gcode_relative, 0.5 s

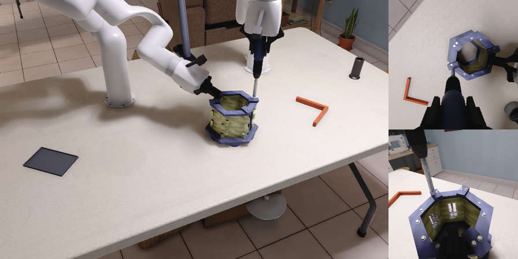R 378 -67 916, 73 58 -36, 59 -80 -11, 0. L 457 46 1095, 0 0 -100, -68 -73 0, 34. Camera 1307 -566 1572, -72 33 -62, 42 91 0

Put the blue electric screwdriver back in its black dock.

T1 G91 G1 X0.0 Y0.0 Z0.0 A0.0 B0.0 C0.0 S0.2
T2 G91 G1 X0.7 Y0.0 Z20.3 A0.0 B0.0 C0.0 S0.3
